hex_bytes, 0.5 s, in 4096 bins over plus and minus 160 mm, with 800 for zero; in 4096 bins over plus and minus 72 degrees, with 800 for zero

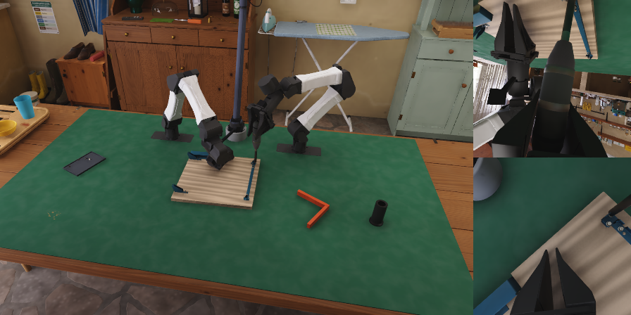R -21 886 1256, 32 86 39, 77 0 -64, 12. L 67 756 1215, -59 48 -64, 73 0 -68, 35. Camera 916, 0 58 82, 100 0 0

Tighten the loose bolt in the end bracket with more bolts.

800800800800800800D56800800800800800800AAC
